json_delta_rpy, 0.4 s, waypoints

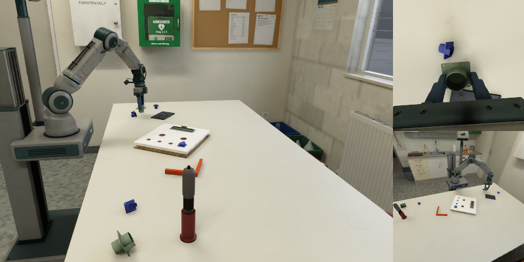R 443 404 75, 3 -1 -100, 32 95 0, 44. Base. Camera 452 -1444 569, 18 92 -34, 98 -18 2

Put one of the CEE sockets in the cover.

{"arm": {"position": {"x": 46.6, "y": -138.8, "z": 8.4}, "rotation": {"roll": -0.9, "pitch": -1.6, "yaw": -4.4}, "grip": 0.31}}
